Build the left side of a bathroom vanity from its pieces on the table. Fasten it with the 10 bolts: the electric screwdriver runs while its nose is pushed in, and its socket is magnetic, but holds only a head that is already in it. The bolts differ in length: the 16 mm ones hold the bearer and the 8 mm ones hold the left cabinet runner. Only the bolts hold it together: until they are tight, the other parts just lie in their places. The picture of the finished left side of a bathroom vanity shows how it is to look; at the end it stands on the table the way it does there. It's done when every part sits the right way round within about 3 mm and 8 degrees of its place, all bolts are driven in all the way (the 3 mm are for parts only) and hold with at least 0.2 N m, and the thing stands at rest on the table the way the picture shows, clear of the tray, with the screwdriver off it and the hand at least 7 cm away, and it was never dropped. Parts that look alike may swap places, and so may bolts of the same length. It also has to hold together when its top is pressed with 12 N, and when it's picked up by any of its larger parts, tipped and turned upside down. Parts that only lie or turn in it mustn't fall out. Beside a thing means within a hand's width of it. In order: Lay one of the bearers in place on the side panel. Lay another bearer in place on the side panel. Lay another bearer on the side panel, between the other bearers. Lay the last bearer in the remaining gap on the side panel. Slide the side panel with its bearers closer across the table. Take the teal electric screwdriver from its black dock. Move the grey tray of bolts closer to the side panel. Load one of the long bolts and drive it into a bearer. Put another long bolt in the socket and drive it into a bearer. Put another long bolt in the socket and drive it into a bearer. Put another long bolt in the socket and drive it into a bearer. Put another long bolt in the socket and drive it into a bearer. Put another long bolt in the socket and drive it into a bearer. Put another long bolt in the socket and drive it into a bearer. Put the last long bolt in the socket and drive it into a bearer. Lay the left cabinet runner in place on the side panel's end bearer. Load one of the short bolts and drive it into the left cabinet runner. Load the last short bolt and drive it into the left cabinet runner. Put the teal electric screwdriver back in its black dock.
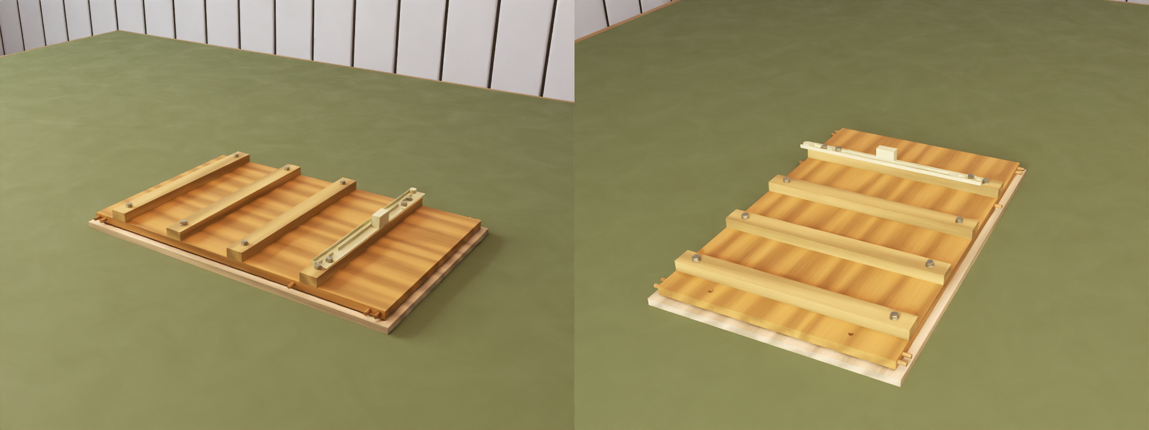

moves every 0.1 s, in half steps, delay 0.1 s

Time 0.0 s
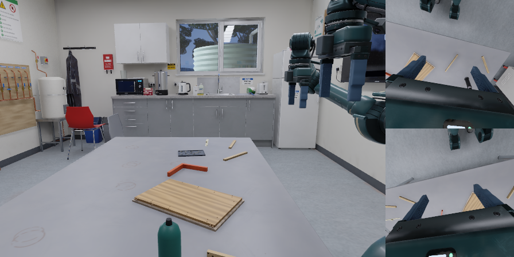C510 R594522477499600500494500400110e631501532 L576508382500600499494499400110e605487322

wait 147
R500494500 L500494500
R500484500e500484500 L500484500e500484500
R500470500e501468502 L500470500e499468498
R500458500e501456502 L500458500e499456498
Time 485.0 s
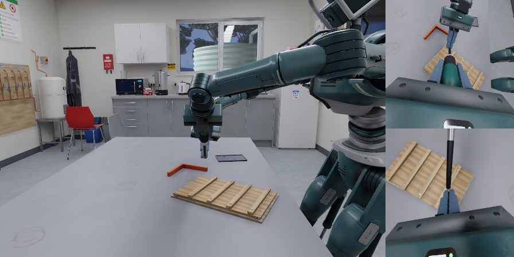C510 R511570479493580440402484491002e569510561 L509541451505570571600500493030e571487376

R504500498497528473500
R504500498497522479500 L500504504
R502498499497512488500 L501506508
R501496497498504496500 L500508511
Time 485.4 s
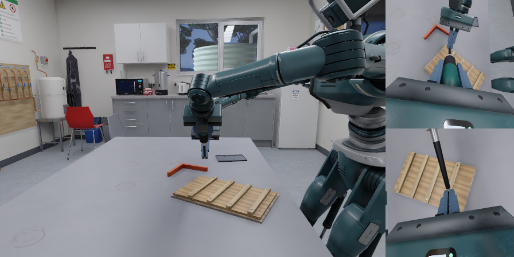C510 R512570479496580440400500506002e569510560 L509542452506571571600499493030e571487377

L502510510
L502510510
L503510512
L502506510
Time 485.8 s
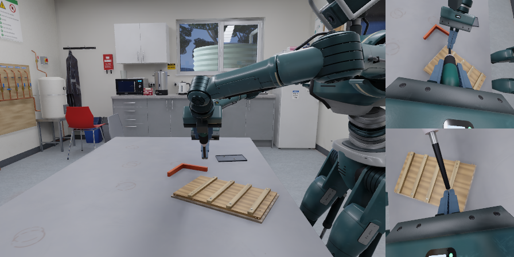C510 R512571479496580441400500507001e569509560 L509543453506571571600499493030e570488377

L502500504
L502494499
L504494498
hold
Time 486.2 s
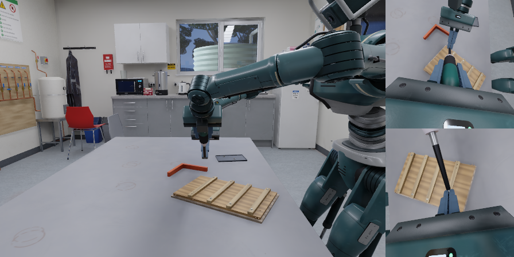C510 R512570479496580440400500507001e569509560 L509542452505571570600500493030e571487377

hold
L501500502
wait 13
L502502504
L501506508
L502508510
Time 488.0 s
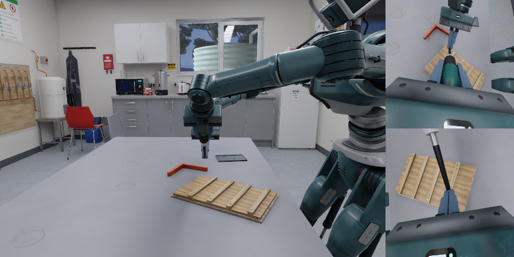C510 R512570479496580440400500507000e569509560 L509542452506571571600499493030e571487377

L503508512
L503508512
hold
L503500501
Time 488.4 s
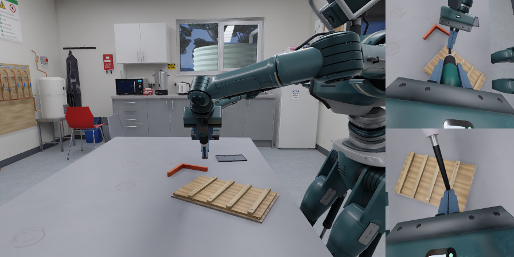C510 R512571479496580441400500507001e569509561 L509543453506571570600499493030e570488377

L501494497
L501494497
L502496499
hold
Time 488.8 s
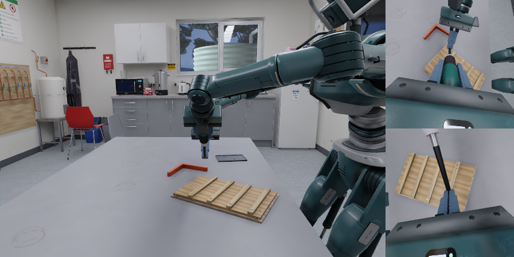C510 R512570478496580440400500507002e569509560 L509542452506571571600499493030e571487377

hold
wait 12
R500498500500500500515
R500500500500500500511
hold
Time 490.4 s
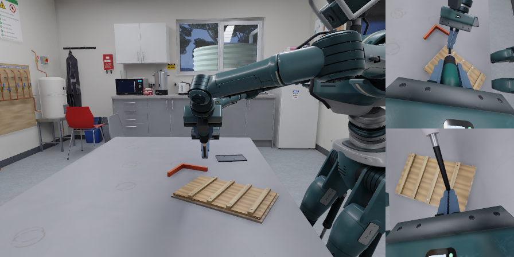C510 R512570479496580440400500507011e569509560 L510542452506571571600499492030e571488377

L498498501
hold
hold
hold
L499492494
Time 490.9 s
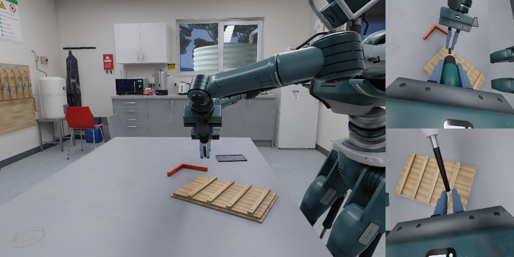C510 R512570478496580440400500507013e569509560 L509542452506571571600499492030e571488377

L501486487
L497480479498500501500
Re498494501 L496478476494500501500
R502500510 L489482481486500502500
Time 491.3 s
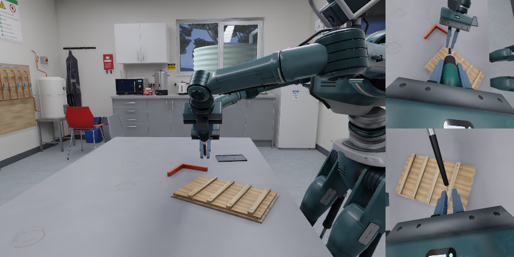C510 R512570478496580440400500507013e569509560 L509539448506572569600499492030e572486376

R503500523 L484492489472500501500
R505500541 L483502501460500502500e475452542
R506500559 L480508504454500505500
R509500570 L478508505452500506500
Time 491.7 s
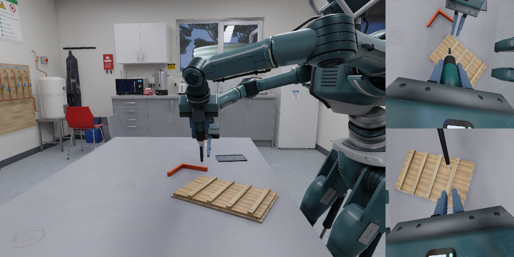C510 R513570487496580440400500507013e571508567 L505539448504588547600499492030e567477384

R511500574 L476508506451500504500
R508496562 L476506506453500503500
R502498545 L478510505456500504500
R499500522 L484516503465500505500
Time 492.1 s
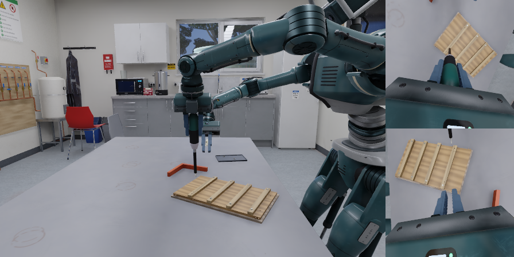C510 R514570500496580440400500507013e576508576 L500542448502599513600499493030e561471400

R500500509 L490526502475500502500
L496528500487500501500
L497522499
L500510500
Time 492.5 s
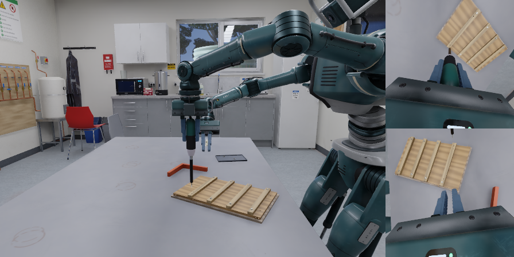C510 R514570501496580440400500507013e576508577 L499547448501600501600499493030e559472406

L501502502
hold
hold
hold
L500498500
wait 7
L501502502
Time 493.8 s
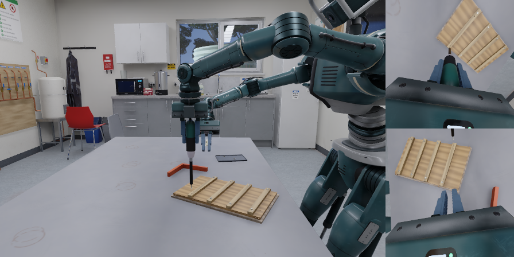C510 R514570501496580440400500507013e576508577 L499548449501600501600500493030e558473406

L502508505
L501514508
L500516509
L501512506
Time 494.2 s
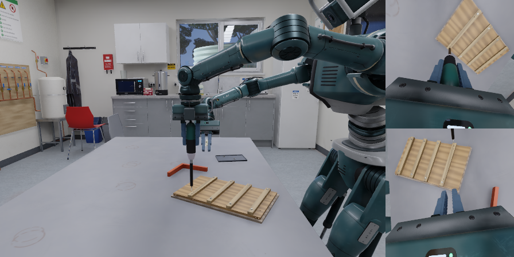C510 R514570501496580440400500507013e576508577 L499551450501600501600499493030e558474408

L502506504
L503504501
L503504501
L502504499
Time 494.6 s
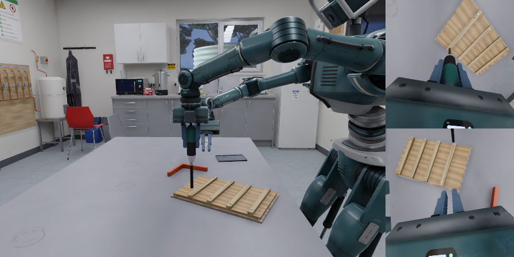C510 R514570501496580440400500507013e576508577 L499552451501600501600500493030e558475408

L501502497
L499500498
L496500502
L499498503e501494508
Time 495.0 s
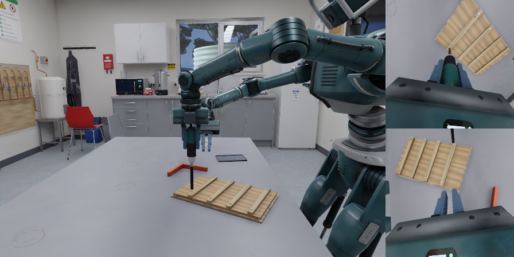C510 R514570501496580440400500507013e576508577 L499553450501600501600500493030e558476408

L503498503
L502496499
L499496494
L498500496
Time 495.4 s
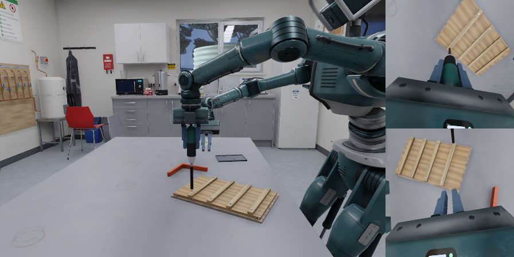C510 R514570501496580440400500507013e576508577 L499553450500600501600500493030e558475408

L497502503
L502500504
L506500499
L500500496
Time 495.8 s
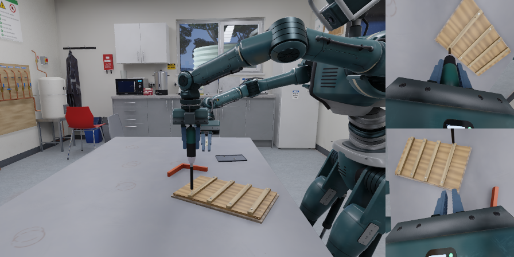C510 R514570501496580440400500507013e576508577 L499553450500600501600500493030e558475408

L497498497
L499498503
L502498505
hold
